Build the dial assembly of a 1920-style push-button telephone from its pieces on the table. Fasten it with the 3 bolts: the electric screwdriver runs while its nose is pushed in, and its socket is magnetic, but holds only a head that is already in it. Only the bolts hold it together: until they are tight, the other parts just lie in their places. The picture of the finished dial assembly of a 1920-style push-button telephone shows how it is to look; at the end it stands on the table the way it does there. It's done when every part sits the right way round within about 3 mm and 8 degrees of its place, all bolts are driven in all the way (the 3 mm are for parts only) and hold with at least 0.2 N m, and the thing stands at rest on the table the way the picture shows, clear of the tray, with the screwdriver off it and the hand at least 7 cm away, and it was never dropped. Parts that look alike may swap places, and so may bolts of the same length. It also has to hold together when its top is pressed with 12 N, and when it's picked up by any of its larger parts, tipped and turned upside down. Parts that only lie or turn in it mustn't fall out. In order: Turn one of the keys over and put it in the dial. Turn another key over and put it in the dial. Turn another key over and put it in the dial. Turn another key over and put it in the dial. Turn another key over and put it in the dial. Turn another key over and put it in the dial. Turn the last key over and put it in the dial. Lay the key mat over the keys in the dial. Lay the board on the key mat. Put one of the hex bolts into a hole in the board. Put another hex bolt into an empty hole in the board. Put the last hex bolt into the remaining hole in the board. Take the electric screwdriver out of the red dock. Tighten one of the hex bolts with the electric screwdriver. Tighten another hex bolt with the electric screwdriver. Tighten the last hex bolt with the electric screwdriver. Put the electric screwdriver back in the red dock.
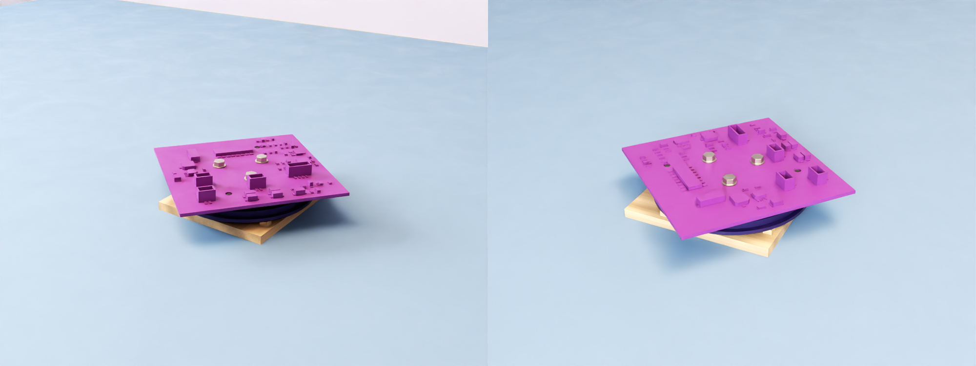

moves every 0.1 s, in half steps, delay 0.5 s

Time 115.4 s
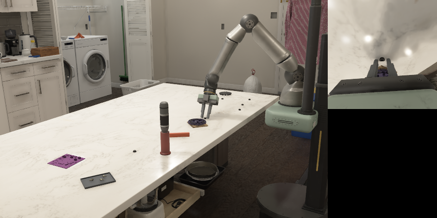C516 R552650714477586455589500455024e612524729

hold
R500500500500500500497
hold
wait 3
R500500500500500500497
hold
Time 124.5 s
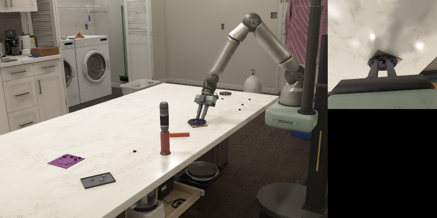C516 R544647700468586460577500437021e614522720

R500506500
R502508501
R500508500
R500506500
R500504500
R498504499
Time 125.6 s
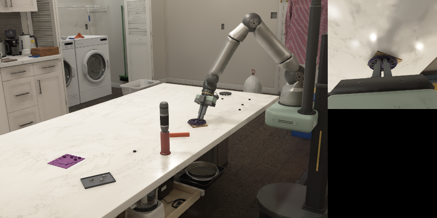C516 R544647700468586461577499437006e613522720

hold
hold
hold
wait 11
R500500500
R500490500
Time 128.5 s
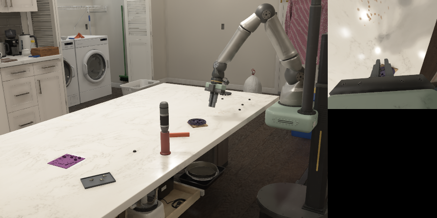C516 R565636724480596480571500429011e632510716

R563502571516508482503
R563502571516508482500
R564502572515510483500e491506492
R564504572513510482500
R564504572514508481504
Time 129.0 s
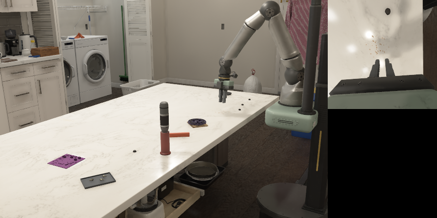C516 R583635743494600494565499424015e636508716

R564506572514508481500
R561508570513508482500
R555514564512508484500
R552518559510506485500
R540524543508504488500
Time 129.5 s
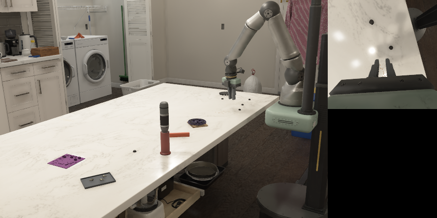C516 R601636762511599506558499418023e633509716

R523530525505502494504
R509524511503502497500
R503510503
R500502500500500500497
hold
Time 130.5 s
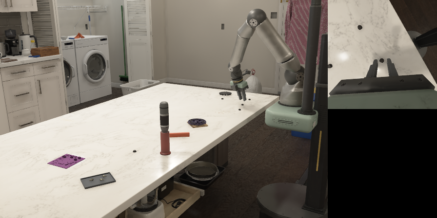C516 R620644782529594516551499414023e620517720

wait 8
R500508500
R498520499
R497524500
R497522503
R499520502
R499518502
R499514502
R499508502
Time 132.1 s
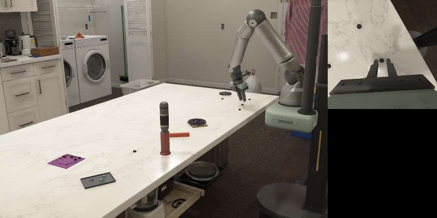C516 R619647781529594516551499414023e617519721

R500506500
R502504501
hold
hold
hold
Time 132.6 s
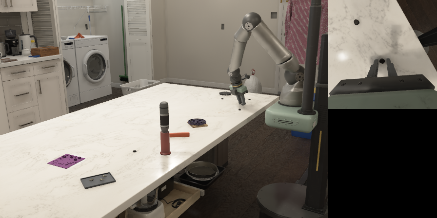C516 R619651782529594516551499414023e614522723

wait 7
R502502501
R502502501501500498497
hold
R502500501500500500497
hold
R500502500500500500497
hold
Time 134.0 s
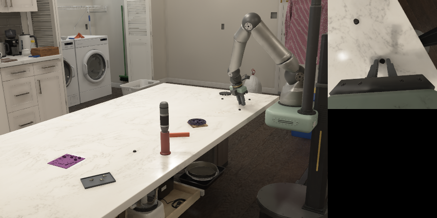C516 R619652782529594517551500414021e614522723

R498500499500500500497
hold
R500502500500500500497
hold
R500500500
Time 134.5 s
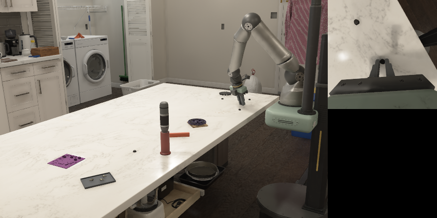C516 R619652782529594517551500414015e614522723

R500496500
R500490500
R502482501
R502482501
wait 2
R500500500
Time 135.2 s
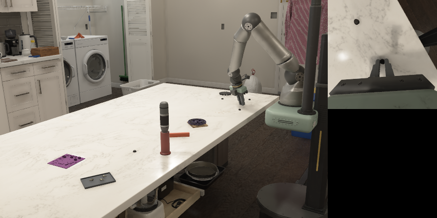C516 R619651782529594517551499414013e614521722

hold
hold
hold
hold
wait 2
R498498499
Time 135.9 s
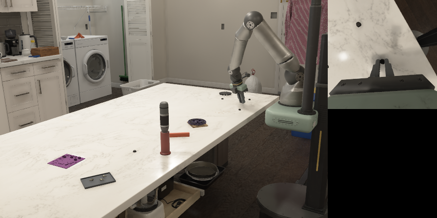C516 R619648782529594517551499414013e616520721

R494484492497498503500
R488468484496496507500
R475468462490492515500
R459478443484486521500
R455486436482484524500
R457490433480484525500
R457492433478484526500
R455494434478484526500
R453496435479484524500
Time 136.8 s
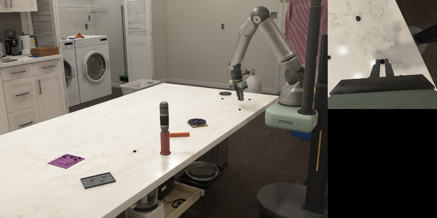C516 R613642774518598511557499418013e628512721

R456496435477484523500
R456498435475484523500
R455500434473484522500
R453500432473484522500
R450500432473484522500
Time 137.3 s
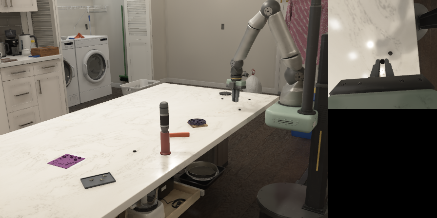C516 R600640756493600493569500428013e640506726

R452502434473484519500
R452504434471484517500
R452504434470484519500
R452504434470484519500
R452504437470484516500
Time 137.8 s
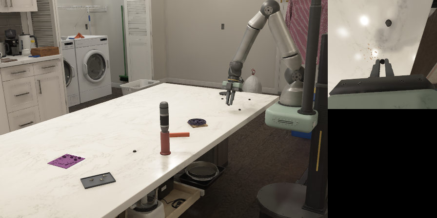C516 R587639738476592468579500439013e639507733

R452506437471484515500
R455512436470484513500
R456518438470484513500
R460530446472486510500e432566523
R466540454476490509500
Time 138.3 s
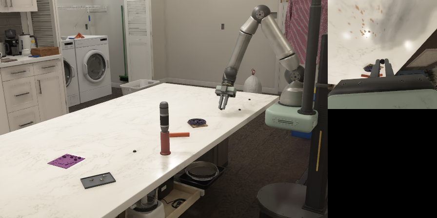C516 R574640720469575442588499453013e627514740

R481532473486494507500
R495518493
R500510500
R499508502
R500506500
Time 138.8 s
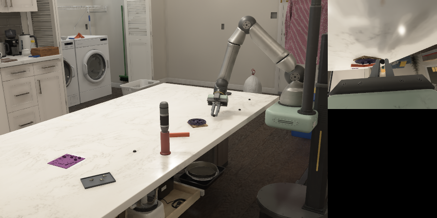C516 R562647705472554421594499466013e610530746

R500504500
R500504500
R500504500501500498513
hold
hold
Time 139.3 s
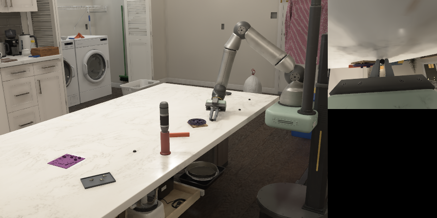C516 R561650704471552420594500466013e607534748

R501504498500500500500
R501504498
hold
hold
hold
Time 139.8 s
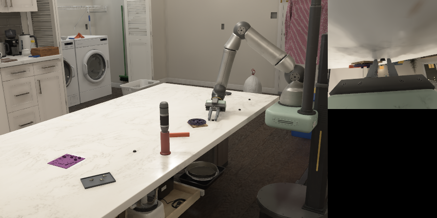C516 R561650704471552420594500466026e607534748

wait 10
R501494498
R501486498503498500503
R503484500517484496503
R503490503532468491497
R503496503541460493500
R503500503544456496500
R503502503544456499500
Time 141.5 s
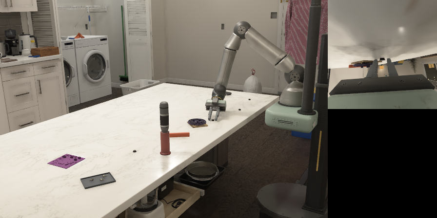C516 R561648704472553420594500467027e608533747

R503504503541460502500
R502506501526474501500
R500506500510490501503
R502508501
R501506498
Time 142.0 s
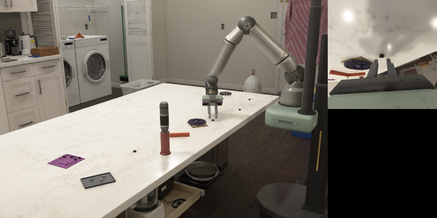C516 R562647705502580440600500503024e611526730

R500506500500500500497
R500506500
hold
R500504500
hold
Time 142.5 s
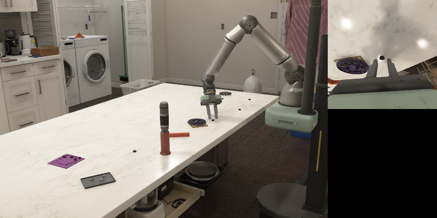C516 R563649705508586450599500515027e610525725

hold
R500500500500500500503
hold
R500500500500500500497
hold
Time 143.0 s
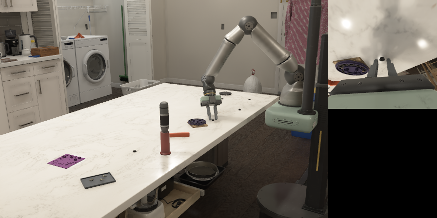C516 R563650705508586450599500515024e610526725

hold
hold
hold
hold
R500500500500500500503
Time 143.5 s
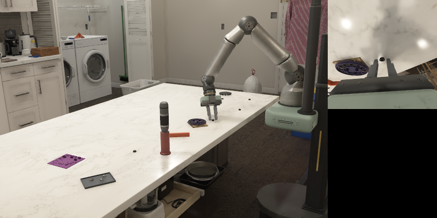C516 R563650705508586450599500515024e610526725

hold
R500500500500500500497
hold
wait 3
R500500500500500500497
hold
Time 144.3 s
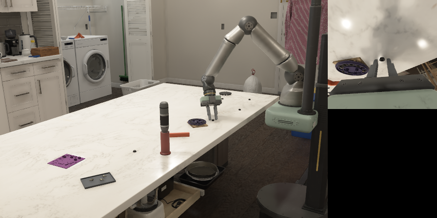C516 R563650705508586450599500515024e610526725

R500500500500500500497
hold
R500500500500500500497
hold
R500500500500500500497
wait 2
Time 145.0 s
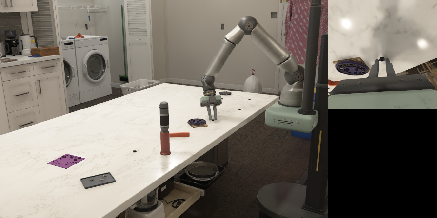C516 R563650705508586450599500515018e610526725

R500498500
R500492500
R500482500
R500480500
R500488500
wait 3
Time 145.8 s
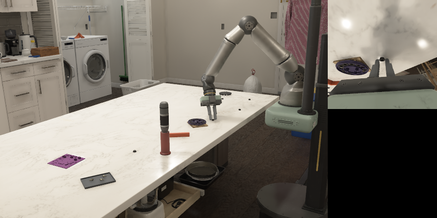C516 R563649705508586450599500515016e611525725

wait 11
R498494499500500500492
R495480496500500500492
R487466491500496500492
R469464478500488500500
R452472463498484499500
R445486454498480499500
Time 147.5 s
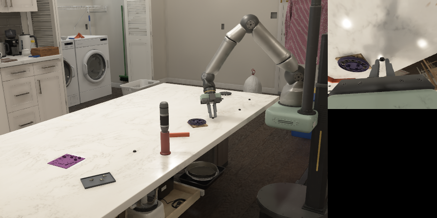C516 R563646705508586450599500515016e612524724

R446494452500480500500
R449496455499482502500e470532471
R456496462499486502500
R467502471500490500500
R479506482500492500500
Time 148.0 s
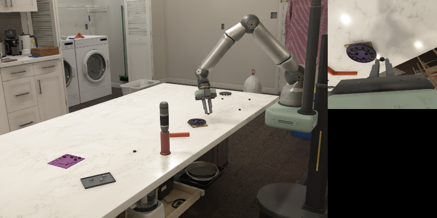C516 R553639698514586451596499527016e609526720

R489504491
hold
hold
hold
hold
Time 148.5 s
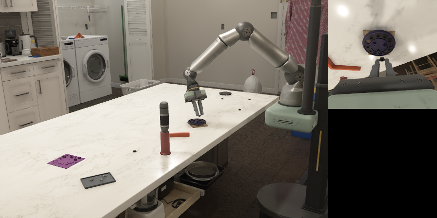C516 R542639689521586453592499539016e602534715

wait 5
R502510494
R506522487
R507528483
R506526481
R503518487
R501510496502502501500
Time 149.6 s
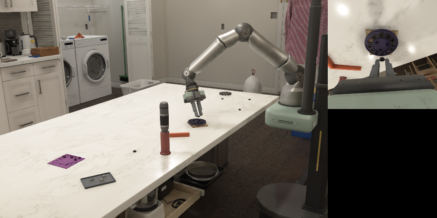C516 R542639688520586453592499539016e602535715

R500506500
R500504500
R499504502
R499504502
R499504502
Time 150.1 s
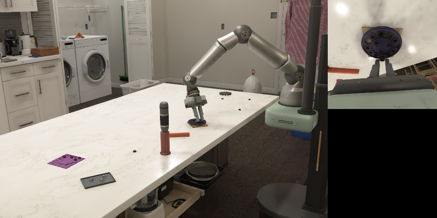C516 R543645684520586454592499539016e600537713

R502504501
hold
R500502500
hold
hold
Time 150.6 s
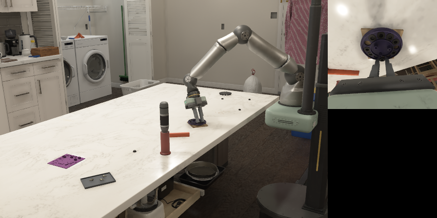C516 R543646685520586454592499538016e600537713

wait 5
R500500500498500499515
R500500500498500499506
hold
hold
hold
hold
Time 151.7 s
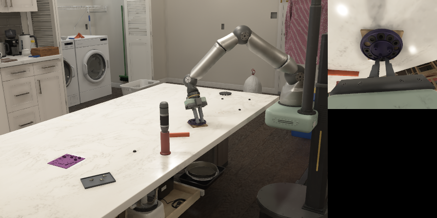C516 R543647685520586454592499538016e600537713

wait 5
R501496498
R504492495500500500486
R504492495
hold
hold
hold
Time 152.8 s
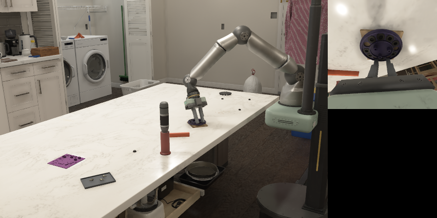C516 R543647685520586453592499538022e600537713

R497504500
R497508500
R500508500
R502506501
R500506500
hold
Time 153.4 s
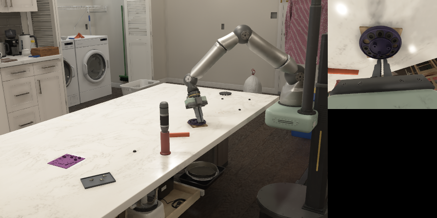C516 R544646684520586453592499538006e600537713

hold
R500504500
hold
hold
hold
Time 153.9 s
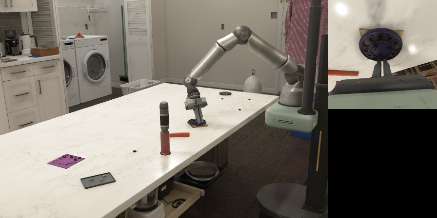C516 R543647684520586453592499538005e600538713

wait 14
R500496500
R502484501502500501500
R510466522503502503500
R517454550507504504503
R523460574512508505500
R528474586514510505500
R529484592516510506500
R530488590517508505503
R533492590516508503500
